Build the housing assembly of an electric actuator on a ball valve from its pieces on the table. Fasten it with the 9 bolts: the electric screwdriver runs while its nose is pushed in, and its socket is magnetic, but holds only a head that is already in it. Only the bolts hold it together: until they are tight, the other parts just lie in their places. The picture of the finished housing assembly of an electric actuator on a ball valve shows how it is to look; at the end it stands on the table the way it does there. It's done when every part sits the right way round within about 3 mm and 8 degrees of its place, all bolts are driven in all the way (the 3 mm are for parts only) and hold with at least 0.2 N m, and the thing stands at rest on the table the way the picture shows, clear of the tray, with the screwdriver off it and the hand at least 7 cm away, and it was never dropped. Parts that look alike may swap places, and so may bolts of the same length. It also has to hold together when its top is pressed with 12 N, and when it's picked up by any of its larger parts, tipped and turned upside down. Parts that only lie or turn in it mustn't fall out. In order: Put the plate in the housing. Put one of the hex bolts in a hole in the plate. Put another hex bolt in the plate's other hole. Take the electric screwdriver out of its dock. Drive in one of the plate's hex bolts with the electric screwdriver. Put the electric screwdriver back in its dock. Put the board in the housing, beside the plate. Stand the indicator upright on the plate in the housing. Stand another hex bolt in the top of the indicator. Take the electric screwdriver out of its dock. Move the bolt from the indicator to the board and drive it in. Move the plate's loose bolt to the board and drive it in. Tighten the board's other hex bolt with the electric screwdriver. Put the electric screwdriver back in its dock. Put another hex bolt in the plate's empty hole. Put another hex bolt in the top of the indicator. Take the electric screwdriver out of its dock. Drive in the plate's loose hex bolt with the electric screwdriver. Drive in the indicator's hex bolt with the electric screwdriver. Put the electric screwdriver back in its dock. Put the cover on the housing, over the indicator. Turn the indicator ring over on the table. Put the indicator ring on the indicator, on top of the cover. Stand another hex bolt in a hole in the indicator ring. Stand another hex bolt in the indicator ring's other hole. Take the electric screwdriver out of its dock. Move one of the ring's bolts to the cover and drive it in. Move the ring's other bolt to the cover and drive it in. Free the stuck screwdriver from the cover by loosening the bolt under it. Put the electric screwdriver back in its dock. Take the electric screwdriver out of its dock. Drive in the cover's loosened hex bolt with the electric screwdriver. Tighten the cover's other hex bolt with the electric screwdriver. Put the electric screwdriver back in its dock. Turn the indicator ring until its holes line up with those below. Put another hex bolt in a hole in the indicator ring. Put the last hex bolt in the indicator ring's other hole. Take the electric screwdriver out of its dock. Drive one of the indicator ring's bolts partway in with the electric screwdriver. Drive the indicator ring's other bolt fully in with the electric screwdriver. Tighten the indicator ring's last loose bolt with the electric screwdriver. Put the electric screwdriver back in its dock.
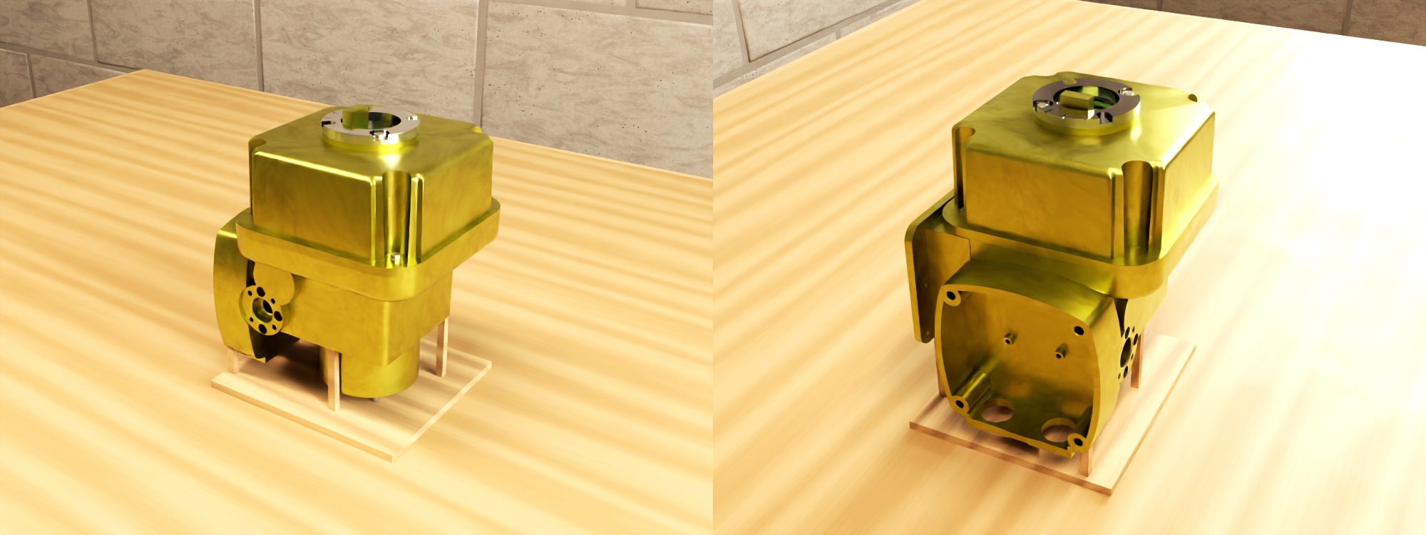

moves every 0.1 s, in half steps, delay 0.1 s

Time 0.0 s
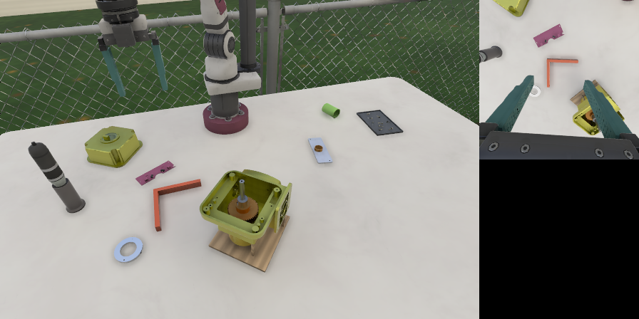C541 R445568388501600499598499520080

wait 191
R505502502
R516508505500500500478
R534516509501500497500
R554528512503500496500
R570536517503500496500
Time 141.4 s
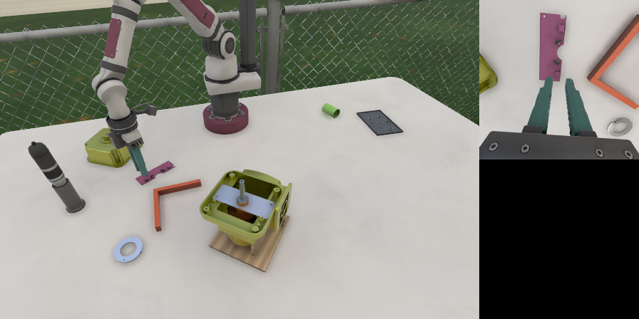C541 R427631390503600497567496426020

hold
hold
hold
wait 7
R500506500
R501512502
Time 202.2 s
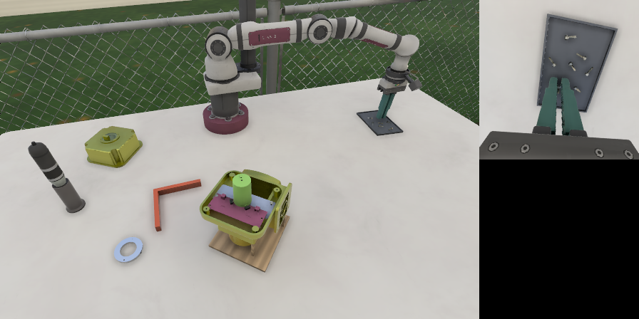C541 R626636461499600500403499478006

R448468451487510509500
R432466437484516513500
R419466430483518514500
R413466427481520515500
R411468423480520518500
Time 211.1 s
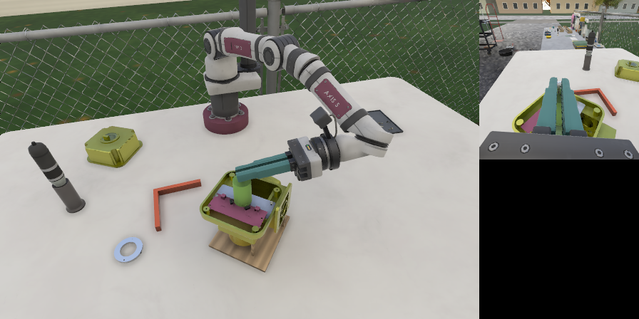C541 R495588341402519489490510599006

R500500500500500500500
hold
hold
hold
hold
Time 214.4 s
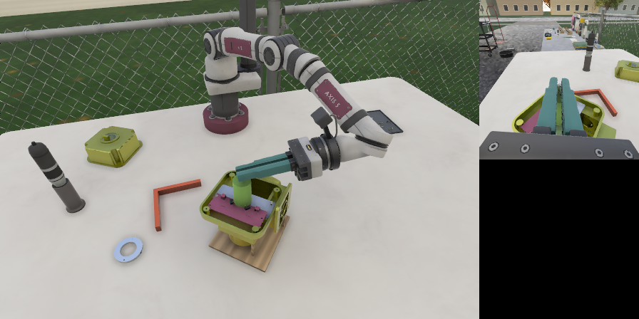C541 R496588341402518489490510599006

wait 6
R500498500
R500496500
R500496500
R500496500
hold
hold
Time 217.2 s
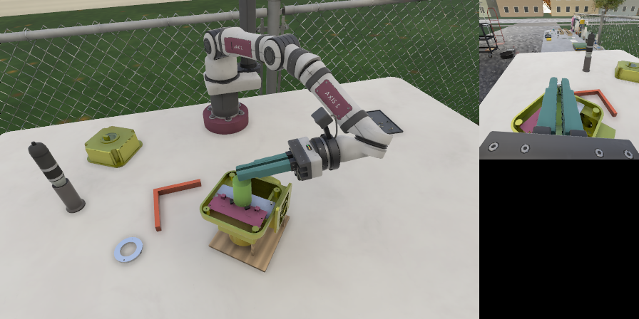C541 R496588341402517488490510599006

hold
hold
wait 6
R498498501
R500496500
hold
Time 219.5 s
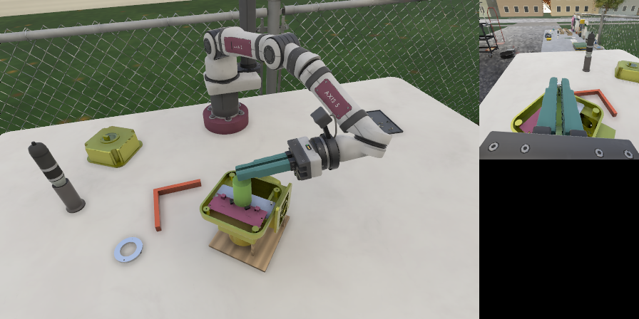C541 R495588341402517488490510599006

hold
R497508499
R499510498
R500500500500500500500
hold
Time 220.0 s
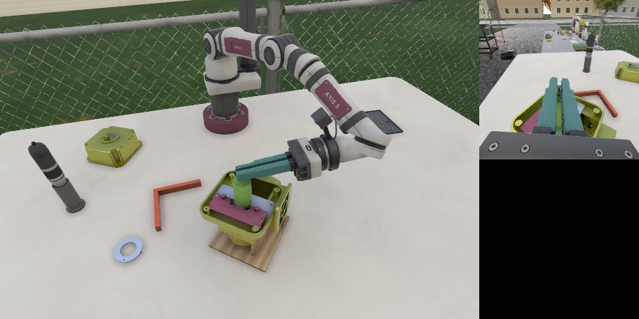C541 R495588341402516488490510599006

hold
hold
hold
hold
hold
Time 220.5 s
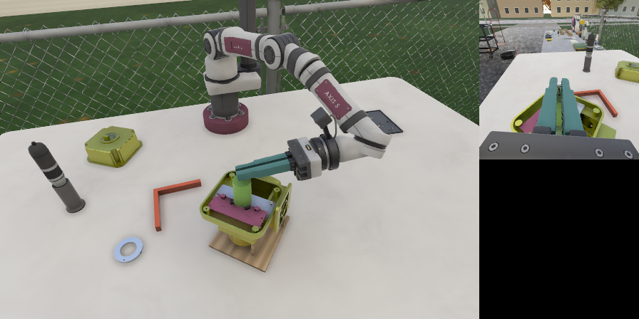C541 R495588341402516488490510599006

hold
hold
hold
R500498500
R500496500
R500494500
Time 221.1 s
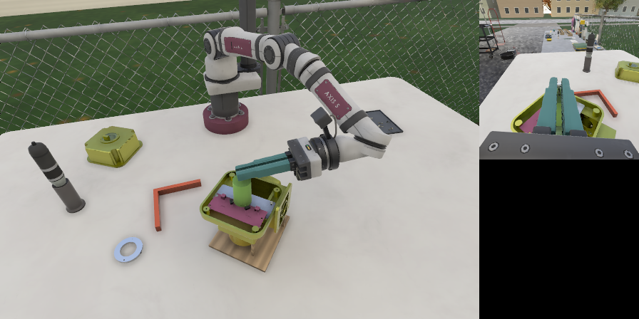C541 R495588341402516488490510599006

hold
hold
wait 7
R499502503498500496500
R499506503497502495500
R499508503
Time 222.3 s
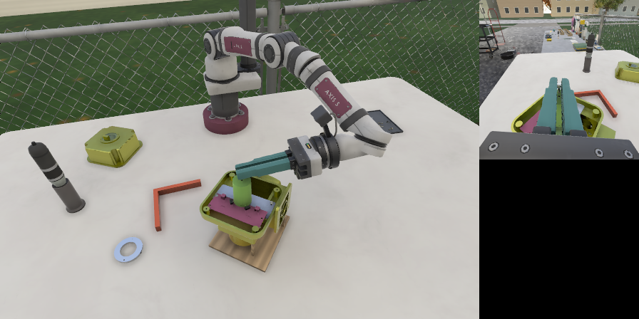C541 R495587342402517488490511599006

R499506503499502498500
R499504503499500498500
R501506502
R500506500
R500500500500500500500
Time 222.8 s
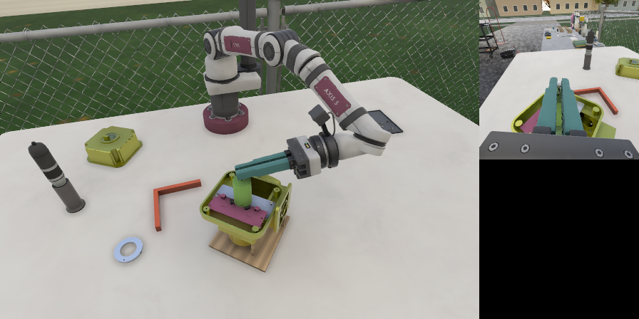C541 R495588342402518488491513599006

hold
hold
hold
hold
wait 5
R500498500
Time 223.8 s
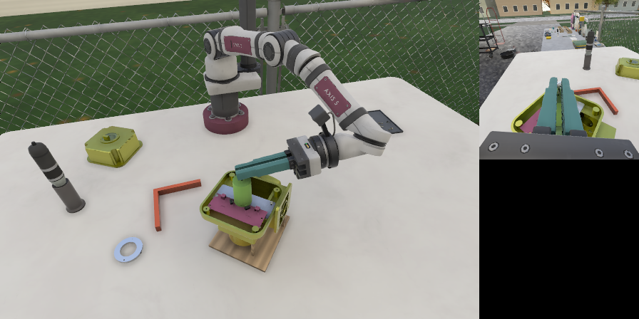C541 R495588342402518488491513599006

R500496500
R500494500
hold
R500498500
R500498500
hold
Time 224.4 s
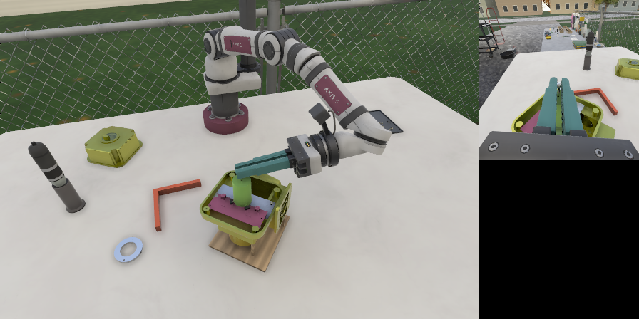C541 R495587342402518488491513599006

hold
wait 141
R504502500
R506502499
R506502499
R506504499
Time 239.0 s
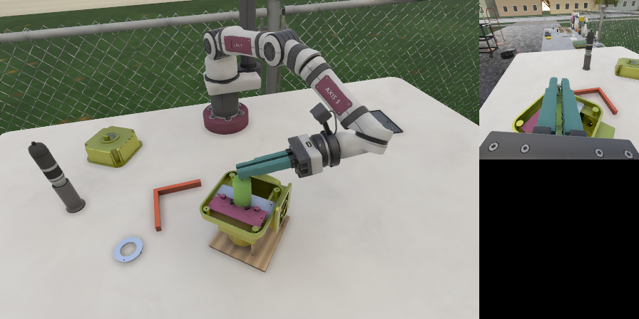C541 R496587342402518488491513599006

hold
R500504500
hold
R499502498
R502502499
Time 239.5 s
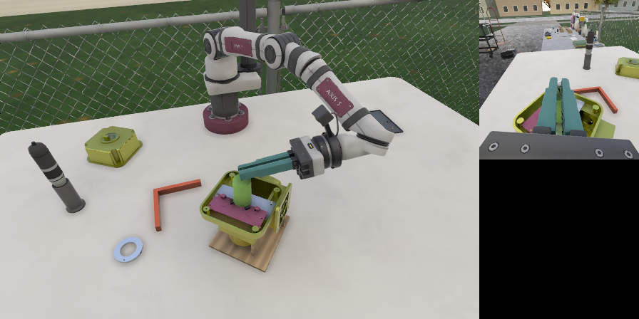C541 R497588342402518488491513599006

R503502501
R501502502
R499502503
R498500501
R497500499
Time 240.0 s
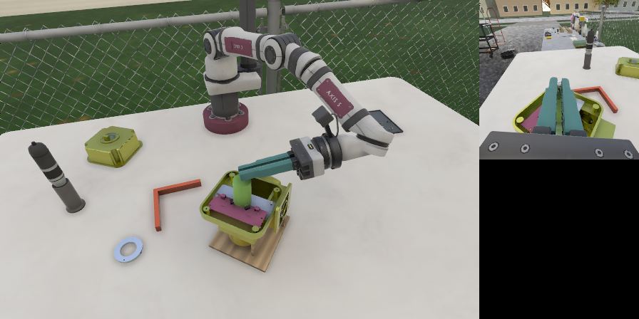C541 R497589342402518488490513599006

R499500498
R501500497
R502500499
R501502502
hold
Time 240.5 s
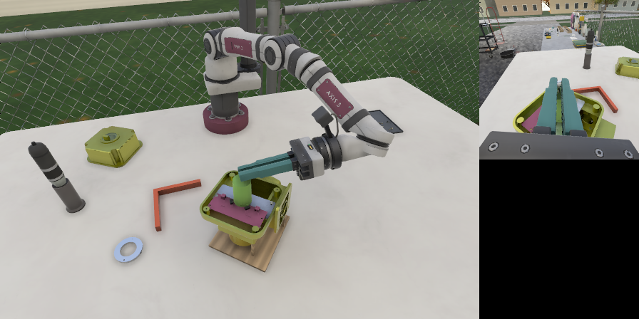C541 R497589342402518488491513599006

hold
R500502500
hold
hold
hold
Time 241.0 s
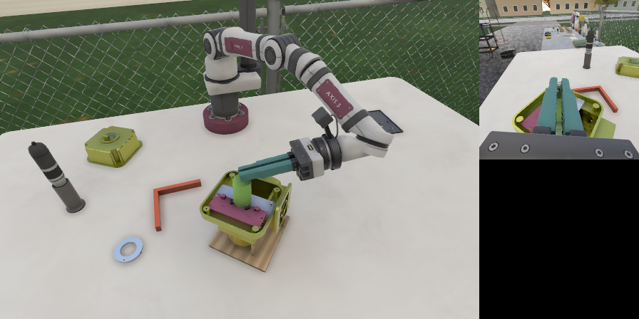C541 R497589342402518488491513599006

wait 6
R500502500
R498504501
R498504501
R500504500
hold
R500502500
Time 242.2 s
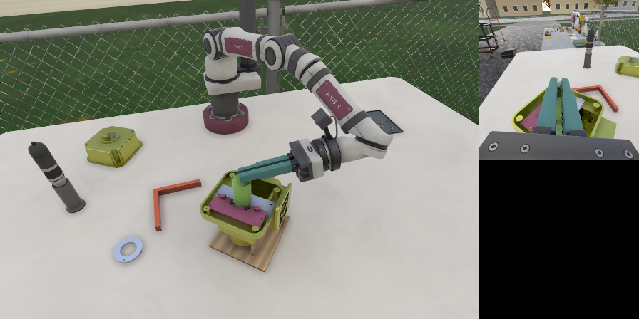C541 R497590342402518488491513599006

R501502502
hold
R499502503
R497502504
R496502502
R498502501
R499502498
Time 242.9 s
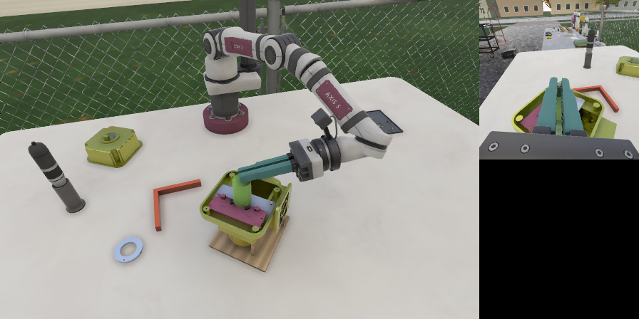C541 R497590342402518488490513599006

hold
R500502500
R498502501
hold
hold
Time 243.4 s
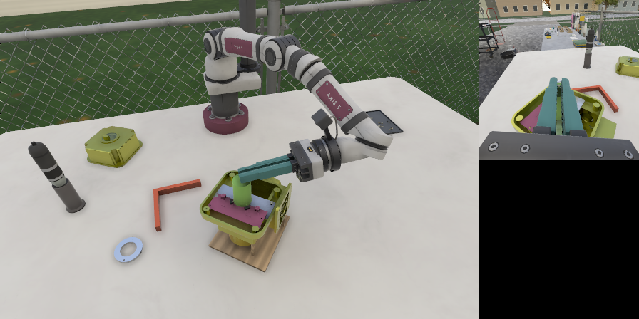C541 R497590342402518488490513599006

hold
hold
R498502501500500500515
R498502501500500500504
hold
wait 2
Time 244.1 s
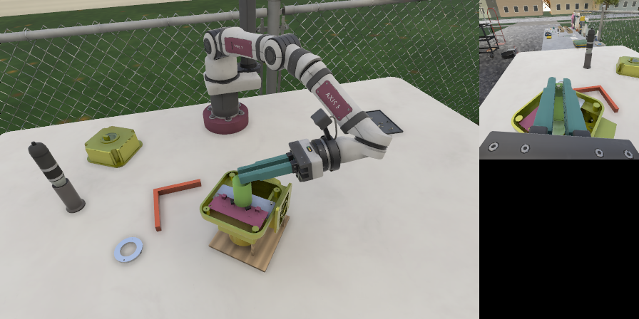C541 R496590342402518488490513599009

hold
hold
hold
hold
hold
hold
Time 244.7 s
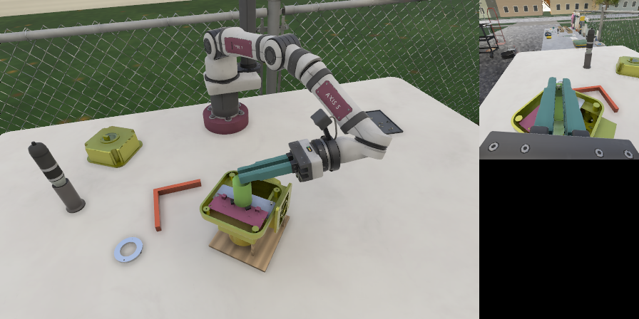C541 R496590342402518488490513599009

hold
hold
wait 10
R500500500
hold
hold
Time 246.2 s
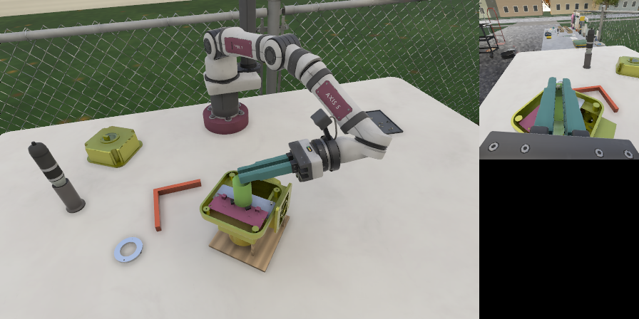C541 R496590342402518488490513599010

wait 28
R502498499
R502494499
R503488501
R499480503499502498540
R488476504494504497540
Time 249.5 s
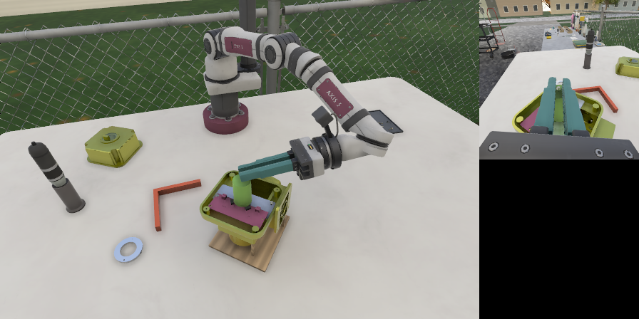C541 R497588342402519488491513599010

R473476508488506495540
R451478515479512491540
R431484524469518485528
R413494529462524480500
R403502532455528476500
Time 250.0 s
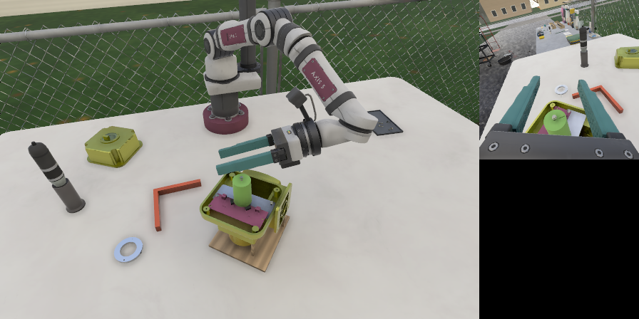C541 R482583346404527495505535594060

R400508534450532475500
R400514534447536474500
R403518532447538474500
R408518532447540474500
R411520530445544475500
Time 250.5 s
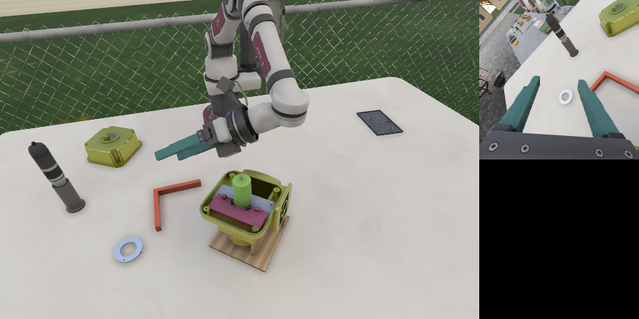C541 R457586354413548507542567562060

R413522529445546478500
R419522526446546479500
R423522526447546478500
R425520525448548480500
R425518525449550482500
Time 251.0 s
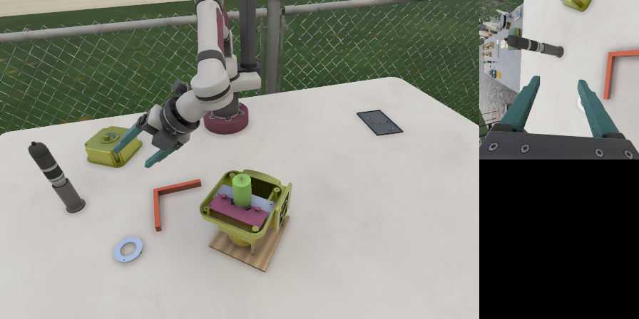C541 R436592361429569513569572502060

R428518523450550484500
R431520519451552485500
R433520516451552485500
R434522513452554487500
R437522514453554489500
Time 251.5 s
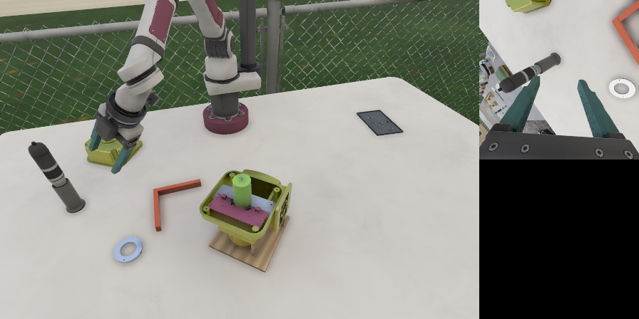C541 R417597366445583509563549440060

R438522515455554488500
R439524517455556488500
R439526517456556490500
R440526514461550491500
R443526513467542493500
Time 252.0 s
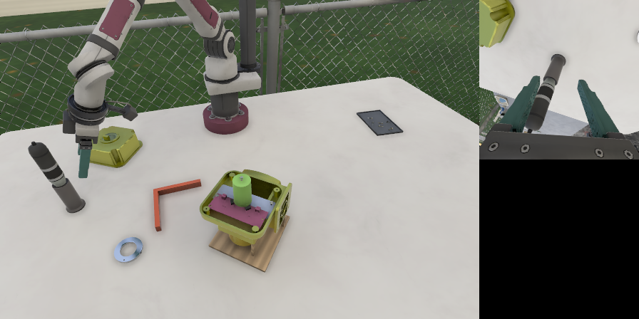C541 R401604370456590500526513404060

R450526509475532495500
R457522505485520497500
R470512500493510499500
R484506500
R495502498
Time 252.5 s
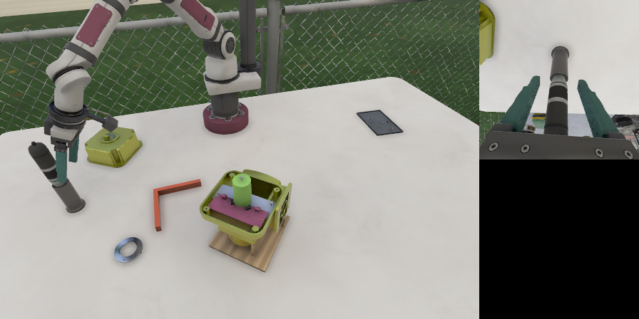C541 R391608371458591496509499400060

hold
R499500498
hold
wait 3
R496502502
R491504500
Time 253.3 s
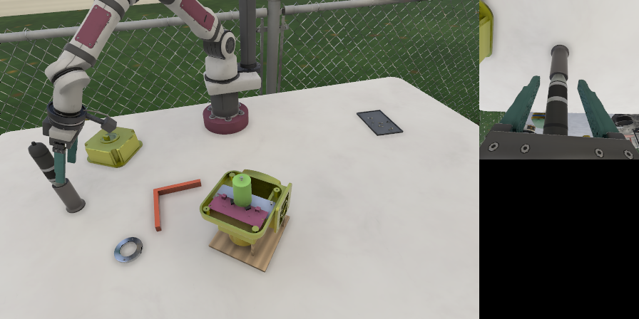C541 R390609371458591496509500400060

R483506498
R476508497
R471508497
R471506497
R474502498
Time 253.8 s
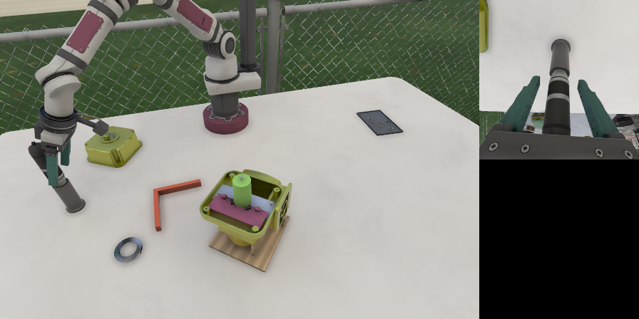C541 R384611370458591496509500400060

R478502498
R486502499
R493502499
hold
hold
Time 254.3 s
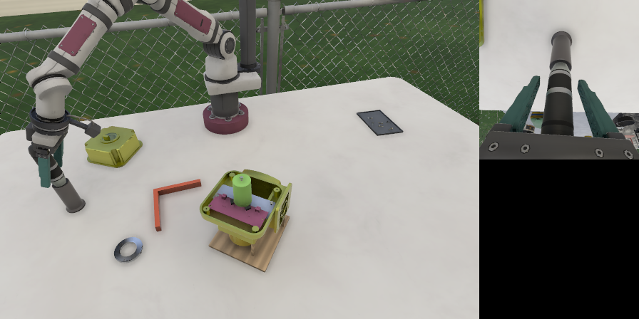C541 R381611370458591496509500400060

R499500498500500500460
R499500498500500500460
R500500500500500500460
R500500500500500500460
R500498500500500500462
hold
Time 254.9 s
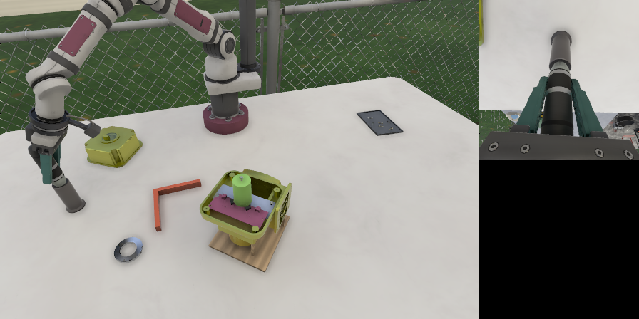C541 R381611370458591496509500400036

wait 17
R500492500
R498482501
R498470501
R501458502
R501450502
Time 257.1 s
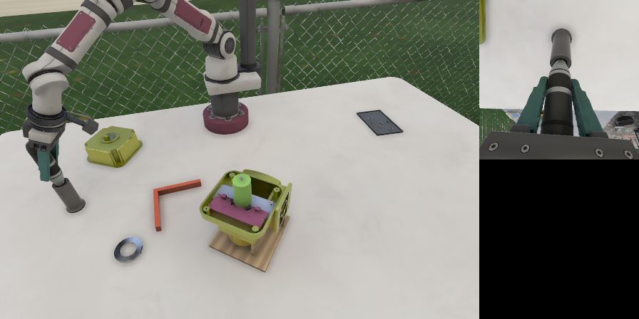C541 R381607370458591496509500400036

R500448500
R497448499
R499446498
R504446498500498500500
R513448495500496500500
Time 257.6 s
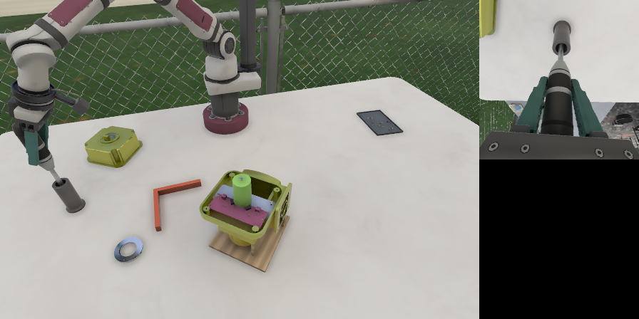C541 R381593370458591495510499400036

R529452491500492500500
R550456487500486500500
R572462482500480500500
R592466477500474500500
R604468473502472499500
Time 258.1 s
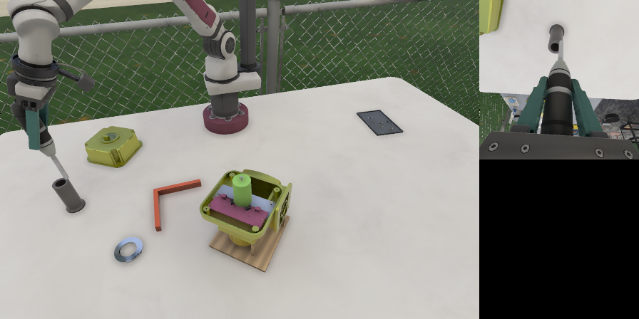C541 R393582366459591490522499402036

R607468471502470499500
R605468468501470497500
R603470467501470497500
R604470469501470497500
R606468472499470498500
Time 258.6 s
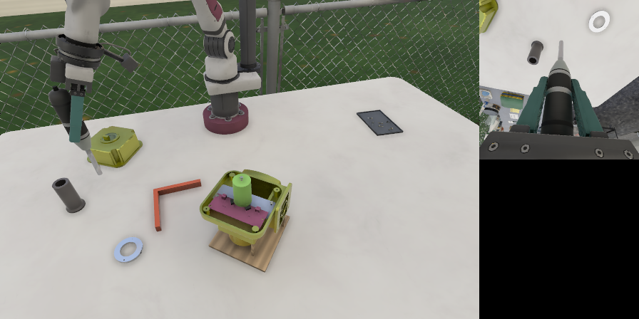C541 R420574359463591480547500412036

R606468472499468498500
R607470471502468499500
R606470472502470499500
R606468470499470498500
R608468469499468498500
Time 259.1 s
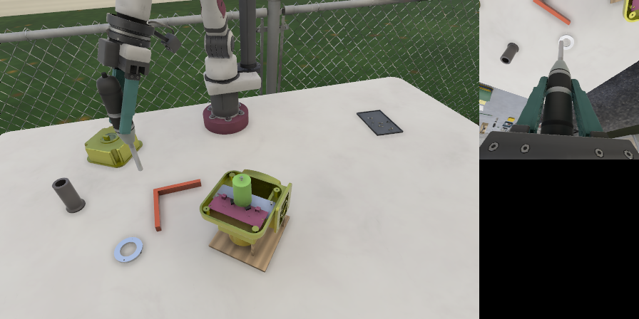C541 R448566352469591471569501427036

R608468469499468498500
R608470469499468498500
R609470471499468498500
R608468473499468498500
R605470475499470498500
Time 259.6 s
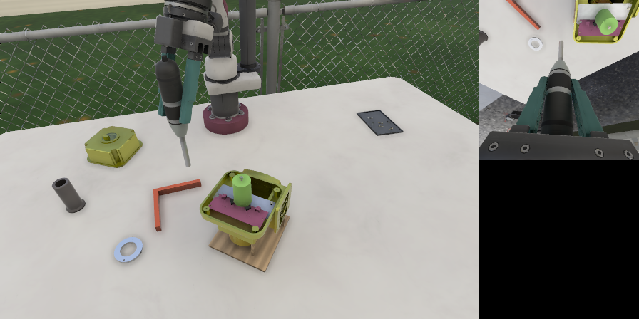C541 R476558344479591464586500450036

R595478478499472498500
R578488480499476498500
R553498485499484498500
R531506490499490498500
R516508496
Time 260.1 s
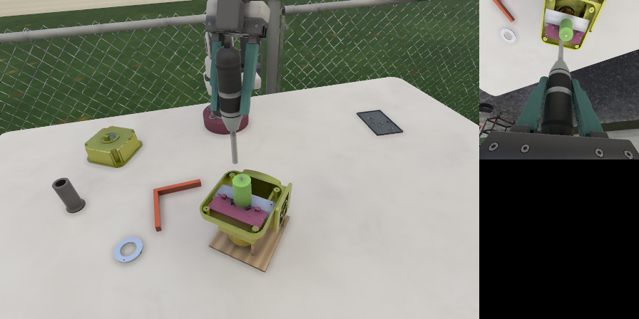C541 R496554340487591460595499467036

R506506499
hold
hold
hold
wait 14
R498504501
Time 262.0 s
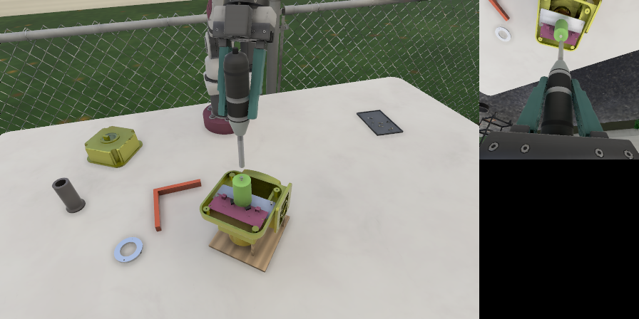C541 R497556340488591460595499469036

R498508501
R500510500
R500510500
R500510500
R498510501
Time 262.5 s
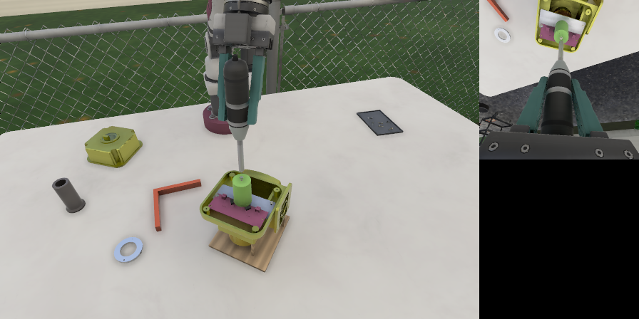C541 R497559339488591460595499469036

R498512501
R498510501
R500508500
R500506500
R500504500
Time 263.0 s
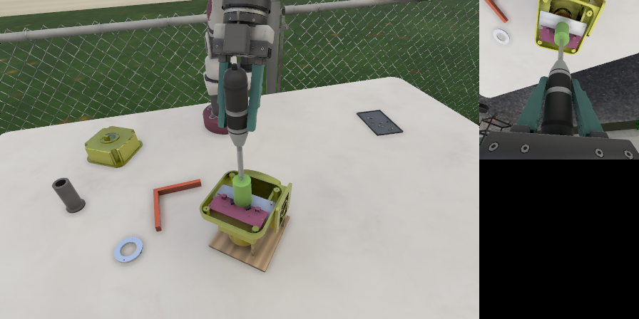C541 R497562339488591460595499469036

R498502501
R500502500
R500502500
R500502500
hold
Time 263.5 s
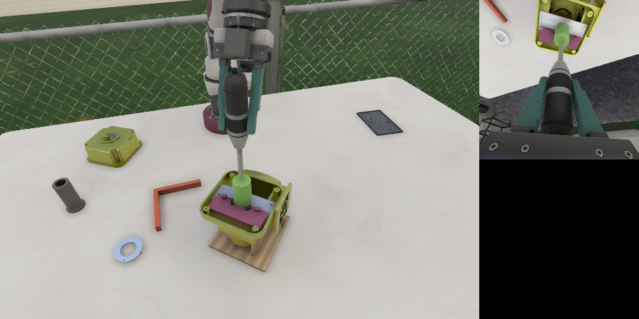C541 R496563339488591460595499469036

hold
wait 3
R500500500
hold
R500500500
hold
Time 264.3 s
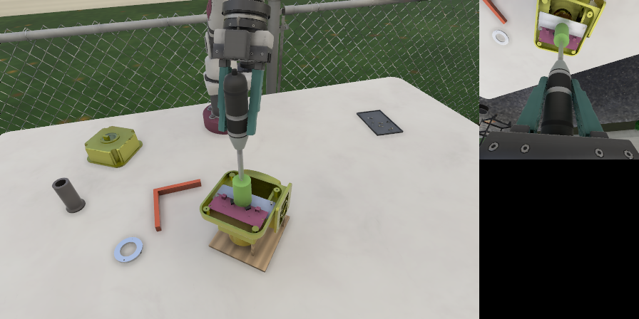C541 R496563339488591460595499469036

hold
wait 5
R500494500
R500490500
R500488500
R500484500
